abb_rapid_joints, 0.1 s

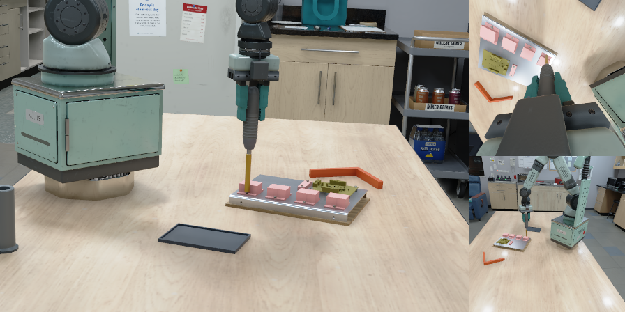R joints -47 26 -10 127 9 28 55, 293 203 198, 0 -1 -100, -42 -91 1, 31. Camera 1439 -890 502, -71 66 -24, 67 74 4
MoveAbsJ [-47.1,26.4,-10.0,126.7,9.0,27.7,55.0], vmax, fine, tool0;
g_MoveTo 30.8;

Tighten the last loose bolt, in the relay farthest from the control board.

MoveAbsJ [-47.0,26.8,-9.8,127.0,9.1,27.0,54.9], vmax, fine, tool0;
g_MoveTo 0.0;
